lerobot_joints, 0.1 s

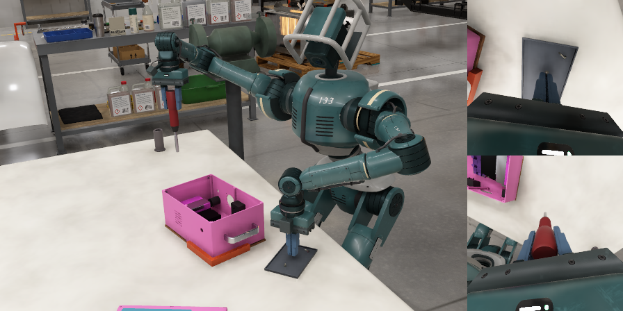R joints 133 60 -104 93 -67 110 5, 420 -341 328, 1 2 -100, 50 -87 -1, 34. L joints 97 49 -113 108 -91 72 -104, 432 216 26, 0 0 -100, -30 95 1, 2. Torso joints 292. Base. Camera 1348 1114 833, -58 -72 -38, -76 64 -5
{"right_j1.pos": 132.6, "right_j2.pos": 60.0, "right_j3.pos": -104.3, "right_j4.pos": 93.5, "right_j5.pos": -67.2, "right_j6.pos": 110.0, "right_j7.pos": 5.4, "right_grip.pos": 31, "left_j1.pos": 97.4, "left_j2.pos": 48.7, "left_j3.pos": -113.0, "left_j4.pos": 108.4, "left_j5.pos": -90.7, "left_j6.pos": 72.3, "left_j7.pos": -103.9, "left_grip.pos": 2, "t1.pos": 291.8, "forward.pos": 0.0, "left.pos": 0.0, "turn_left.pos": 0.0}

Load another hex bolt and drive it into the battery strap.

{"right_j1.pos": 132.5, "right_j2.pos": 60.2, "right_j3.pos": -104.4, "right_j4.pos": 93.8, "right_j5.pos": -67.3, "right_j6.pos": 109.7, "right_j7.pos": 5.5, "right_grip.pos": 0, "left_j1.pos": 98.0, "left_j2.pos": 48.8, "left_j3.pos": -112.7, "left_j4.pos": 108.6, "left_j5.pos": -90.3, "left_j6.pos": 72.8, "left_j7.pos": -104.0, "left_grip.pos": 0, "t1.pos": 294.8, "forward.pos": 0.1, "left.pos": 0.1, "turn_left.pos": 0.0}
